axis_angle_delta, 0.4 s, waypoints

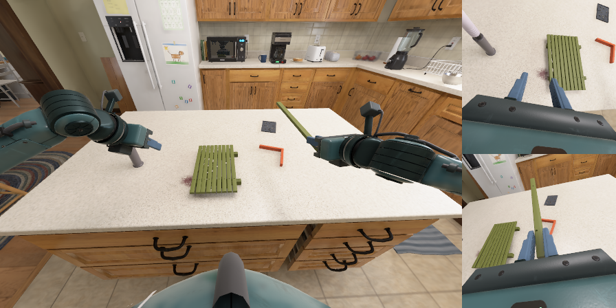R 496 -247 271, 90 15 -40, 17 -99 0, 17. L 492 248 253, 63 -10 -77, -16 -99 0, 45. Base. Head 0 39. Camera 115 0 524, 78 0 -63, 0 -100 0

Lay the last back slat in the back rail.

right position: 0.0 0.0 0.0; rotation: 0.14 -0.99 -0.09 0.2; gripper: 0.9
left position: 0.0 0.0 0.0
base: 0.4 -3.3 0.4
head: -0.1 0.0
